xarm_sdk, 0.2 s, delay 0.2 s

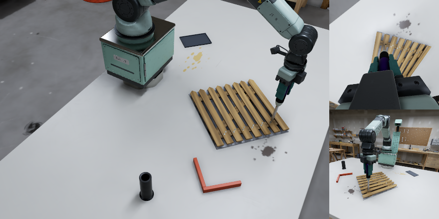R 611 12 179, -1 0 -100, -30 -96 0, 29. Camera 681 -920 958, -36 59 -72, 85 52 0
arm.set_servo_cartesian([610.9, 11.6, 178.7, 179.9, 0.4, -17.2])
arm.set_gripper_position(264)

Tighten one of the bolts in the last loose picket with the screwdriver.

arm.set_servo_cartesian([610.6, 12.9, 174.9, 180.4, 0.6, -17.1])
arm.set_gripper_position(0)
